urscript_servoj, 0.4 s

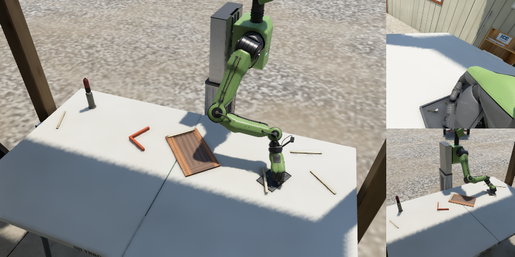R joints -17 45 105 -71 96, 397 -475 3, 22 -2 -97, 31 -95 9, 3, tips 18 34 106, 18 60 108, 6 44 74, -10 40 66. Torso joints 687. Base. Camera 486 -1569 1197, -35 68 -65, 89 45 -1
servoj([-0.2947, 0.7834, 1.8352, -1.2412, 1.6725])
rq_move(248)
set_thumb([0.018, 0.034, 0.106])
set_index([0.018, 0.060, 0.108])
set_middle([0.006, 0.044, 0.074])
set_ring([-0.010, 0.040, 0.066])
set_torso([0.687])
set_base([0.000, 0.000, 0.0000])

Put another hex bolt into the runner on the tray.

servoj([-0.2946, 0.7770, 1.8276, -1.2339, 1.6690])
set_index([0.018, 0.060, 0.107])
